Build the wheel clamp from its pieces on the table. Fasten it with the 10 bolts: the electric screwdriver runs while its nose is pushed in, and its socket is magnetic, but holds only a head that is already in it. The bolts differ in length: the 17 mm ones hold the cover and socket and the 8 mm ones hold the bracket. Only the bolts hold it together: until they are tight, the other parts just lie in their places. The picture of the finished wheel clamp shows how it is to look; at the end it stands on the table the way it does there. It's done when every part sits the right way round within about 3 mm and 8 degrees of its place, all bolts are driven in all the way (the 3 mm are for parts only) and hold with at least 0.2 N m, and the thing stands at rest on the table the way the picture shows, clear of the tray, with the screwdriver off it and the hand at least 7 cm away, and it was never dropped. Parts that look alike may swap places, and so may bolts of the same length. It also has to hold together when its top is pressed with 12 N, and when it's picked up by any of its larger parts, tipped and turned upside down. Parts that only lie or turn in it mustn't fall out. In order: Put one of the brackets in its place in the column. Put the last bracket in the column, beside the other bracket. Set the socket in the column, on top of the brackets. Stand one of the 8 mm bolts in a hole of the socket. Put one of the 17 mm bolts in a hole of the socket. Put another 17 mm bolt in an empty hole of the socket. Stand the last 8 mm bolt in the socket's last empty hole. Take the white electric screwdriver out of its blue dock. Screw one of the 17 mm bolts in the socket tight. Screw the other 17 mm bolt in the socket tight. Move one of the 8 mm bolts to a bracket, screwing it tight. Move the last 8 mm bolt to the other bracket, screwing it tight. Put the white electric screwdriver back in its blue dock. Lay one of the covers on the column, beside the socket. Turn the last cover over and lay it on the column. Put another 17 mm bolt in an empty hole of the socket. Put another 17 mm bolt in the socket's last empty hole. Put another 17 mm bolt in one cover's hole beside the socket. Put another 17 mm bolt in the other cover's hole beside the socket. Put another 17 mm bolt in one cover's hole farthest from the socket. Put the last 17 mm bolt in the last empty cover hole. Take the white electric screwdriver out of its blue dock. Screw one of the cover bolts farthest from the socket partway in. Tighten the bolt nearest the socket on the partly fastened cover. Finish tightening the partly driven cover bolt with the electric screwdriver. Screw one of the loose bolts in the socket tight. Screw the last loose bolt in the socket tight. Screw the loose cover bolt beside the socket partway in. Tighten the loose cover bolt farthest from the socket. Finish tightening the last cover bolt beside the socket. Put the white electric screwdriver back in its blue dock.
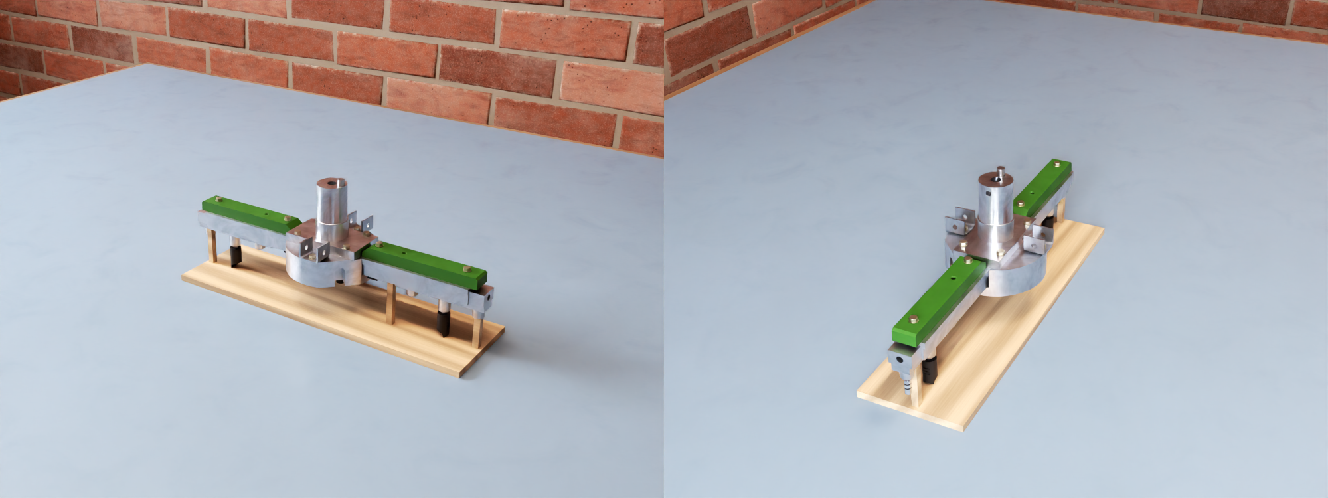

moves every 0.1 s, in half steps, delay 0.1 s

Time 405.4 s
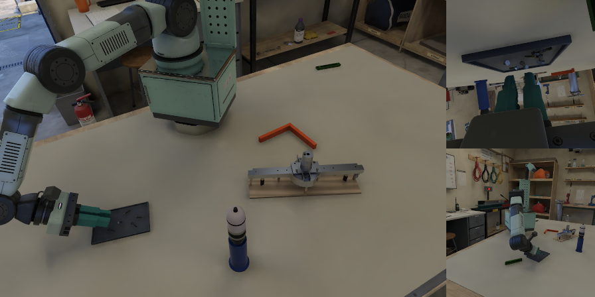C543 R421657360583554517479500598011e406572403

hold
hold
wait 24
R502500501
R508500503
R509500504
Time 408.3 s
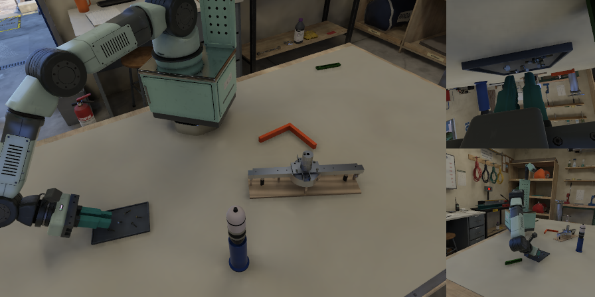C543 R421659360583554517480500598011e406575403

R511502505500498500500
R511502505
R511502505500498500500
R511500502500498500500
R511500502500498500500
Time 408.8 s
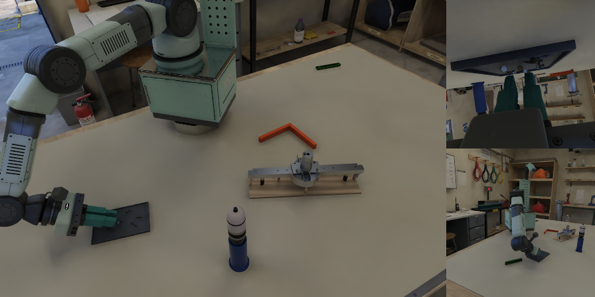C543 R424659361582554518478500598011e406572402

R509502504500498500500
R509502504500498500500
R509502504500498500500
R506502502
R502504501
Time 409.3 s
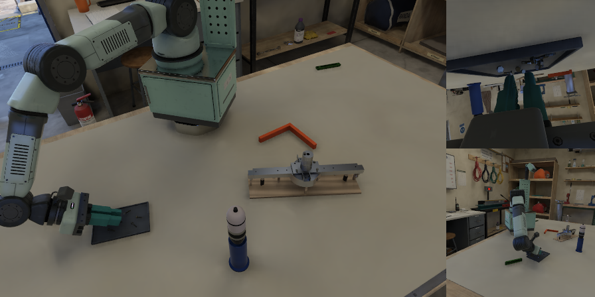C543 R427659362582554520476500597011e407571402

R500508500
R500508500
R502506501
R501506503
R499506502
